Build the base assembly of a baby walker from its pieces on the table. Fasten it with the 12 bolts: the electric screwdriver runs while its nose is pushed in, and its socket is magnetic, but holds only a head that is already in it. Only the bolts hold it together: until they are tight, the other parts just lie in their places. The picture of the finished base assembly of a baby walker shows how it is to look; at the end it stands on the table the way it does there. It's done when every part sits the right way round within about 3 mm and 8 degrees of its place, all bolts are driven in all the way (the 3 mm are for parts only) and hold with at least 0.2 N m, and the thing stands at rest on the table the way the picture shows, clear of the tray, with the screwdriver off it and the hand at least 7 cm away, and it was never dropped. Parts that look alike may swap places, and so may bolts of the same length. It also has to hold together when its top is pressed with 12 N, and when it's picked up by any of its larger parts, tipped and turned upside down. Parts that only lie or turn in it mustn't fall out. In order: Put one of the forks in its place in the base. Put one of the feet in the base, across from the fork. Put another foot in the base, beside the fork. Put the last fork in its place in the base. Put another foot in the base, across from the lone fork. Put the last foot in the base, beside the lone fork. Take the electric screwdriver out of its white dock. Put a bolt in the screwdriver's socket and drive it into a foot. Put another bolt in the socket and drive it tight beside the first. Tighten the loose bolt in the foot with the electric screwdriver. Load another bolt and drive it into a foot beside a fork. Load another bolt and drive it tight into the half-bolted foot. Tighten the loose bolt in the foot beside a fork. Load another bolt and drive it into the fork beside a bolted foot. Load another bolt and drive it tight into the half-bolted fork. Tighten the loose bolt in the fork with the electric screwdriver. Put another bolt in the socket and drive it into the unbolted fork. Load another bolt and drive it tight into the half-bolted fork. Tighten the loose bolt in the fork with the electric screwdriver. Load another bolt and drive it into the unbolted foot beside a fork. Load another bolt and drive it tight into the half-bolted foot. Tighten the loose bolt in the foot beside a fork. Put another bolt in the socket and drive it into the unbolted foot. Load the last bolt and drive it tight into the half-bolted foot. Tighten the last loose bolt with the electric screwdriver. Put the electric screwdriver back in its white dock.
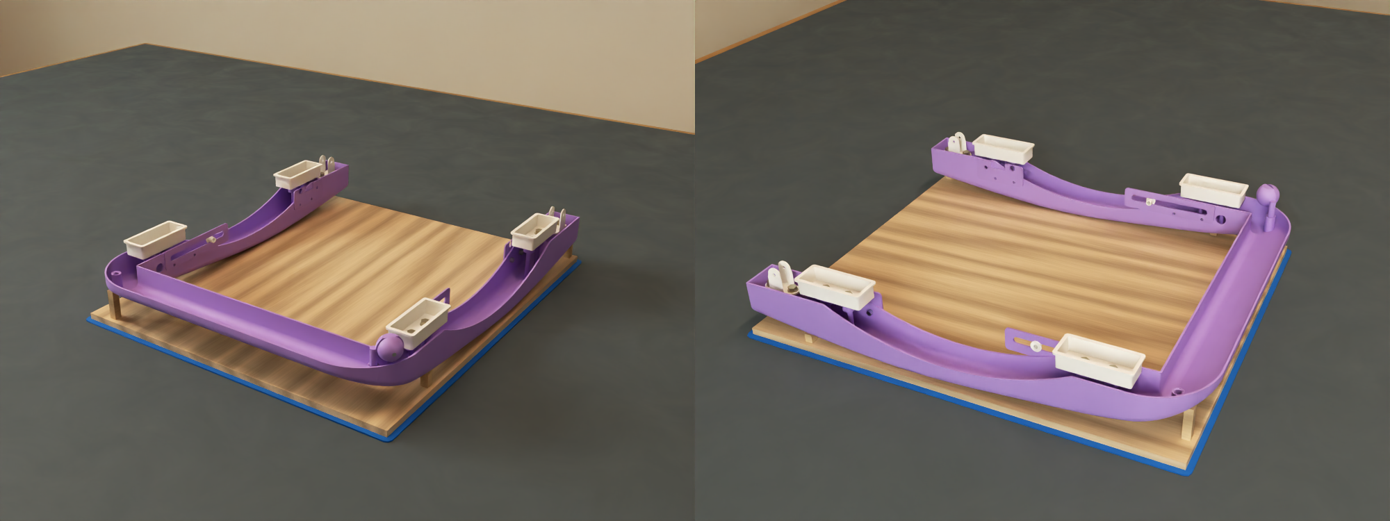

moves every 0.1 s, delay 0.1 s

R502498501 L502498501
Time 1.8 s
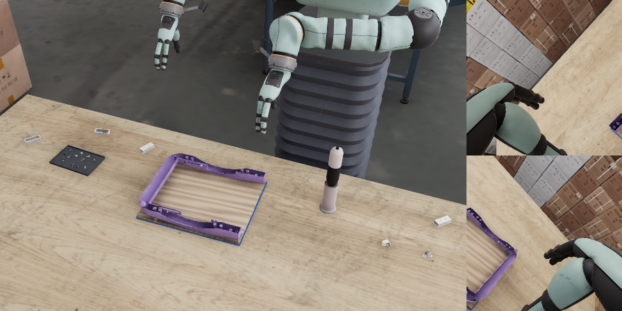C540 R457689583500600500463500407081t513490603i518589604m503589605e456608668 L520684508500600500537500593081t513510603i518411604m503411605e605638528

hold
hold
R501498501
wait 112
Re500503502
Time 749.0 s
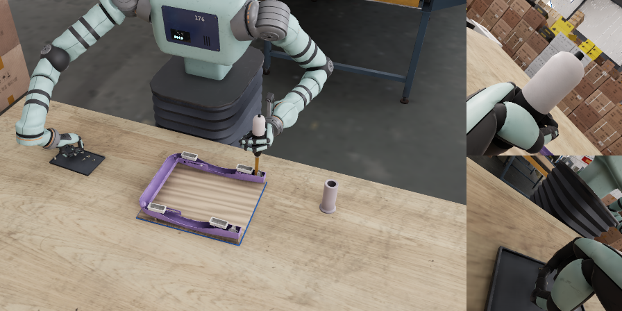C540 R374779585508599512581486557000t515532590i516542592m506537555e359717632 L509737549408499461461497592000t513469602i517463603m504464601e575737652

L501498500
L501498500
L501498500500500500500
hold
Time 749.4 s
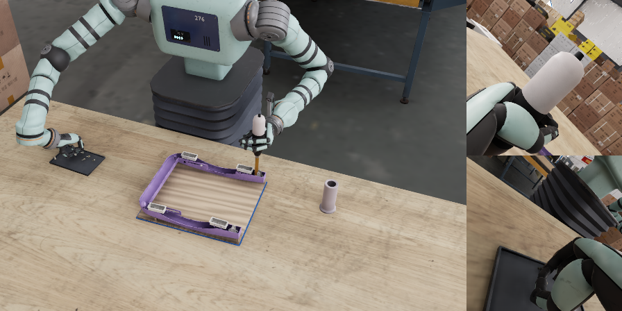C540 R375779585508599513581486557000t515532590i516542592m506537555e359717632 L509737549408499461461497592000t513469602i517463603m504464601e575737652

L501499501
Lt506482493
hold
hold
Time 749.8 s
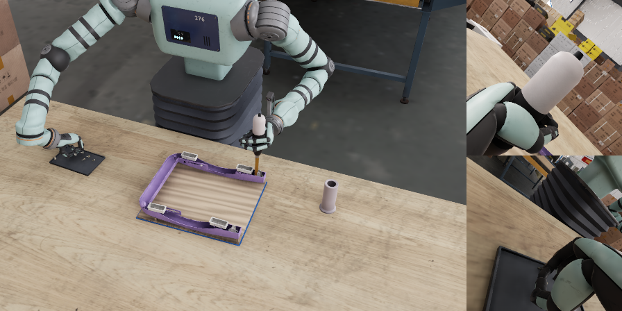C540 R375779585508599513581486557000t515532590i516542592m506537555e359717632 L509736549408499461461497592000t513469602i517463603m504464601e575736652

hold
hold
hold
hold
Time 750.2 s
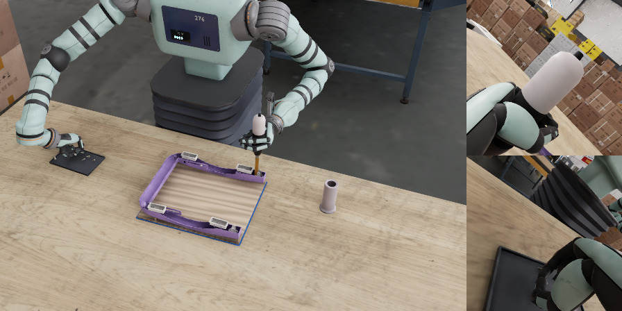C540 R375779585508599513581486557000t515532590i516542592m506537555e359717632 L509736549408499461461497592000t513469602i517463603m504464601e575736652

hold
hold
hold
hold
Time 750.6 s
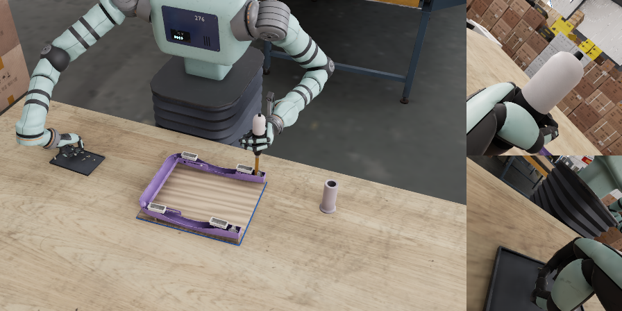C540 R375779585508599513581486557000t515532590i516542592m506537555e359717632 L509736549408499461461497592000t513469602i517463603m504464601e575736652

Li498520487
hold
hold
hold
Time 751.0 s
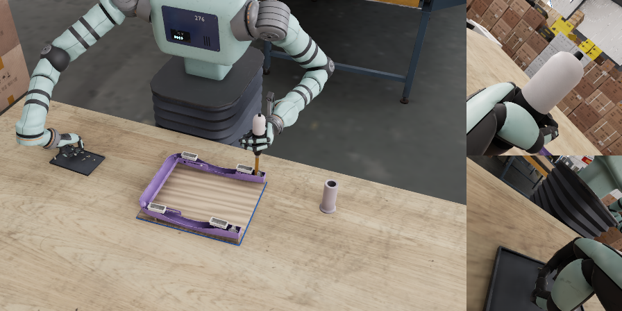C540 R375779585508599513581486557000t515532590i516542592m506537555e359717632 L509736549408499461461497592000t513469602i517463603m504464601e575736652

hold
hold
hold
hold
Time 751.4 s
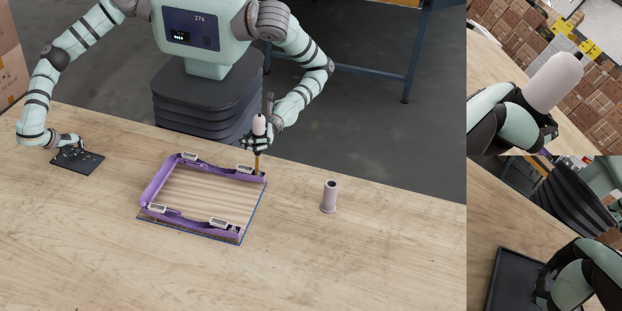C540 R375779585508599513581486557000t515532590i516542592m506537555e359717632 L509736549408499461461497592000t513469602i517463603m504464601e575736652

hold
hold
hold
hold
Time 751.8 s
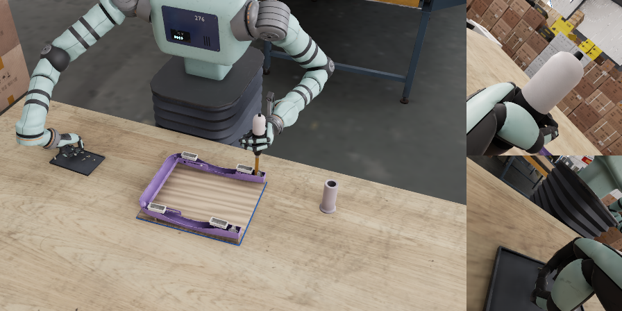C540 R375779585508599513581486557000t515532590i516542592m506537555e359717632 L509736549408499461461497592000t513469602i517463603m504464601e575736652

hold
hold
hold
hold
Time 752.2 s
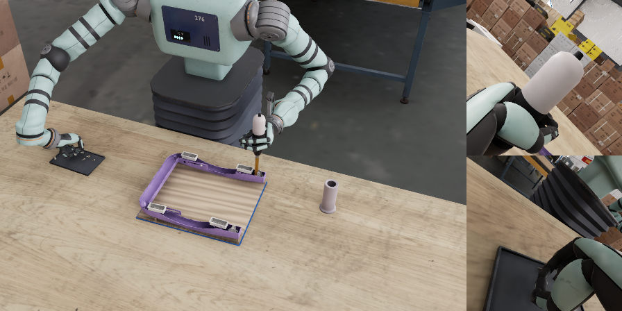C540 R375779585508599513581486557000t515532590i516542592m506537555e359717632 L509736549408499461461497592000t513469602i517463603m504464601e575736652

hold
hold
hold
Lt505482492
